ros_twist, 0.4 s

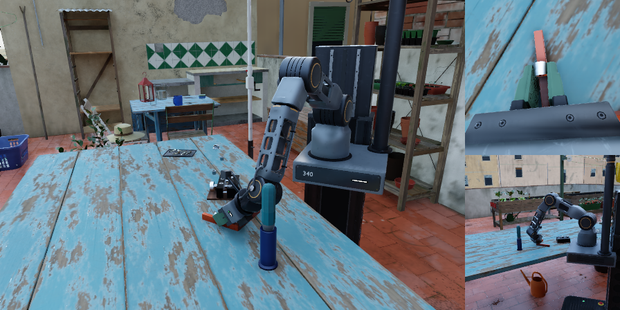R 502 -226 785, -11 -76 -64, -99 13 1, 16. Base. Camera 1260 194 1277, -85 -42 -32, -44 90 -3

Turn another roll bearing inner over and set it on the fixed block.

twist: {linear: {x: 0.001, y: -0.001, z: -0.002}, angular: {x: 0.00, y: 0.00, z: 0.00}}
gripper: {position: 0.031}
cmd_vel: {linear: {x: 0.000, y: 0.000}, angular: {z: 0.000}}
